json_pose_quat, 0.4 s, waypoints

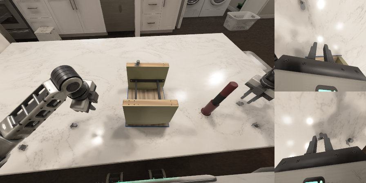R 403 -593 806, 0 0 -100, -90 -43 0, 22. L 386 167 867, 19 -2 -98, 96 -18 19, 22. Base. Head -4 53. Camera 114 -5 1307, 60 -4 -80, -7 -100 0
{"right": {"position": [0.403, -0.593, 0.806], "rotation": [0.001, -0.845, 0.534, -0.002], "gripper": 0.022}, "left": {"position": [0.386, 0.167, 0.867], "rotation": [0.070, 0.767, 0.635, 0.067], "gripper": 0.022}, "base": [0.000, 0.000, 0.000], "head": [-0.069, 0.923]}

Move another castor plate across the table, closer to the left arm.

{"left": {"position": [0.352, 0.202, 0.833], "rotation": [-0.108, 0.761, 0.598, 0.228]}, "head": [-0.069, 0.922]}
